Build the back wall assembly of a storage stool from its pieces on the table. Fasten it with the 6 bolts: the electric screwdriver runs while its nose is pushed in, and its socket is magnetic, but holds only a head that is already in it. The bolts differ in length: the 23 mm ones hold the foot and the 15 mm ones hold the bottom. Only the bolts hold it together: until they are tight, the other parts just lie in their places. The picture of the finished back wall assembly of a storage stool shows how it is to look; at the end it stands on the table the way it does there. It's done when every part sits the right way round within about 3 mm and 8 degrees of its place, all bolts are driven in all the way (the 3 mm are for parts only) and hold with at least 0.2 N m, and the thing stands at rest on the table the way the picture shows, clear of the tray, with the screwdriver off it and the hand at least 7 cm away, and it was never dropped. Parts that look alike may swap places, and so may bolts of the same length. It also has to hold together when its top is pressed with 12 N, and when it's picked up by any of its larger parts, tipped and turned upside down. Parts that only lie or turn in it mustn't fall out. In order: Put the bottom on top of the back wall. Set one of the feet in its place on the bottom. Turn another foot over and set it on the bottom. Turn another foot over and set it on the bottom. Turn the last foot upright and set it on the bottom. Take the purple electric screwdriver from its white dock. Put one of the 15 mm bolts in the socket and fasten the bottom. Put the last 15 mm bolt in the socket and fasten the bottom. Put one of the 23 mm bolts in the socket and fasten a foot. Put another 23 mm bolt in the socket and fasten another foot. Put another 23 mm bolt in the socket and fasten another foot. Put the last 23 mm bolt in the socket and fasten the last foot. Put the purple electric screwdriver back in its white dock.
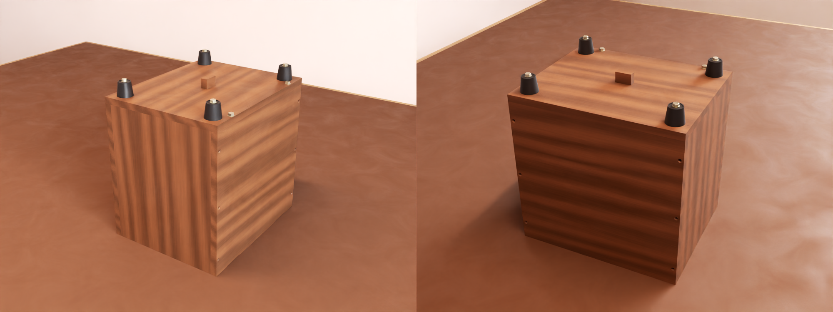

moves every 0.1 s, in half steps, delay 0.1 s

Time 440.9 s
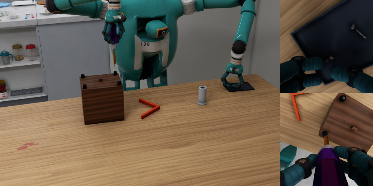C527 R468629652496600499425496434021t500481645i512518646m488520646e400589669 L623715700493600503592508461008t500513630i512488631m488488631e645604749

hold
hold
hold
hold
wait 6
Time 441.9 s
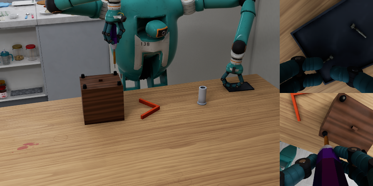C527 R468629652496600499425496434021t500481645i512518646m488520646e400589669 L623714700493600503592508461008t500513630i512488631m488488631e645604749

hold
hold
hold
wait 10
R500502502 L498502502492498497500
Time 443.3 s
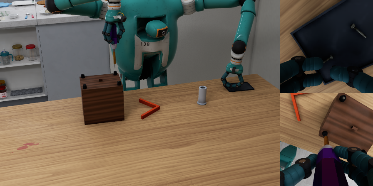C527 R468629652496600499425496434021t500481645i512518646m488520646e400589669 L623714700493600503592508461008t500513630i512488631m488488631e645604749

R501504504 L497506504485498494500
R501508506 L497510504485498494500
R501510504 L498514502488498496500
R500510500 L498514500492498497500
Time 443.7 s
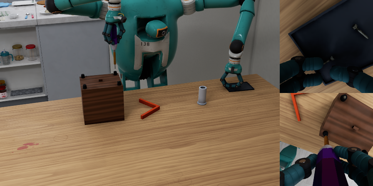C527 R468630652496600499425496434021t500481645i512518646m488520646e400590669 L623716700496600495592502462008t500513630i512488631m488488631e645604752

R500510500 L498512500t500498500i500503500m500503500
R500508502 L498508500500500500500t500495500i500505500m500505500
R500506502 L500508500i500505500
R502506500 Lt500495499i500505500m500503501
